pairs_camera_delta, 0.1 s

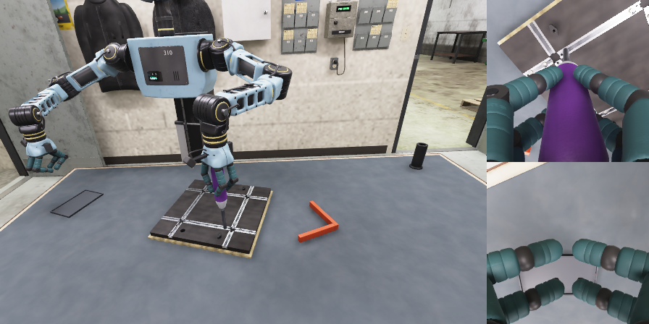R -720 39 964, 5 89 46, 35 -45 82, 6, tips 19 -11 109, 19 11 109, -19 11 109, -19 -11 109. L -64 71 701, 4 88 48, -66 -34 67, 8, tips 20 12 129, 19 -12 129, -19 -10 129, -19 12 129. Base. Camera 548, -5 -89 -46

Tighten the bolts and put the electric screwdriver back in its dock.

R: position x=+0 y=+0 z=+0 grip=+1 thumb thumb_x=+0 thumb_y=+0 thumb_z=+0 index index_x=+0 index_y=+0 index_z=+0 middle middle_x=+0 middle_y=+0 middle_z=+0 ring ring_x=+0 ring_y=+0 ring_z=+0 | L: position x=+0 y=+0 z=+0 rotation rx=+0.1 ry=+0.0 rz=+0.0 grip=-8 thumb thumb_x=-1 thumb_y=-12 thumb_z=-5 index index_x=+0 index_y=+18 index_z=-8 middle middle_x=+0 middle_y=+16 middle_z=-8 ring ring_x=+0 ring_y=-17 ring_z=-8 | base forward=+0 left=+0 turn_left=+0.0
